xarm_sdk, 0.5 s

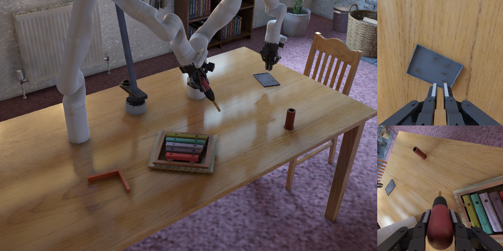R 384 105 276, 8 49 -87, 45 -80 -41, 35. L 167 736 99, 0 0 -100, 100 9 0, 11. Camera 1621 -916 1126, -66 51 -55, 60 80 2
right.set_servo_cartesian([383.7, 104.9, 276.1, -154.7, -16.2, 21.8])
right.set_gripper_position(347)
left.set_servo_cartesian([167.5, 735.8, 99.0, -180.0, 0.0, 95.1])
left.set_gripper_position(110)

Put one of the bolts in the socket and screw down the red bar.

right.set_servo_cartesian([383.7, 104.7, 277.2, -154.6, -16.3, 21.8])
right.set_gripper_position(0)
left.set_servo_cartesian([169.0, 736.8, 90.3, -180.2, -0.2, 62.2])
